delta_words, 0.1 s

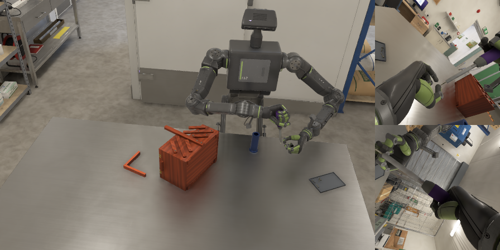R 483 1024 1383, 63 9 -77, 78 -12 62, 0, tips 35 64 103, 20 37 69, 6 36 68, -9 33 63, -22 38 55. L 495 1205 1453, -99 9 -7, -8 -7 99, 1, tips 18 -35 106, 18 -58 108, 7 -43 74, -10 -40 66, -22 -39 60. Base. Camera 2090, 1 60 80, 100 -1 0

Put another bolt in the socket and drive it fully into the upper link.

R right 2 up 30 away 3 tipnear 1 cw 1 tipleft 4t499502499i501507488m500508491r500510488l500500500 L right 20 down 6 near 5 tipnear 1 cw 4 tipright 3 open 1t500500500i500500500m500500500r500501499l500500499 B500500500
